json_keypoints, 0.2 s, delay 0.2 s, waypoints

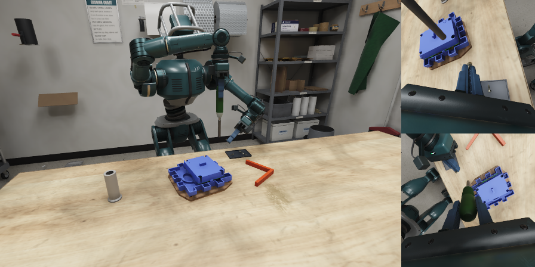R 461 0 324, 0 0 -100, 95 -33 0, 30. L 443 68 98, 4 -77 -64, -78 37 -50, 3. Base. Camera 1174 -435 466, -84 41 -35, 44 90 -2
{"right": {"points": [461.0, 0.7, 444.1, 437.3, 8.6, 324.1, 484.8, -7.7, 324.2]}, "left": {"points": [438.0, 160.0, 174.5, 434.5, 71.8, 92.4, 452.2, 63.4, 103.7]}, "base": [0.0, 0.0, 0.000]}

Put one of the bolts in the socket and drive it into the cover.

{"right": {"points": [461.2, 0.4, 444.3, 451.9, 4.0, 324.3, 470.9, -2.5, 324.3]}, "left": {"points": [442.5, 163.7, 167.1, 439.8, 64.9, 98.4, 458.5, 61.9, 104.9]}, "base": [0.1, 0.1, 0.000]}
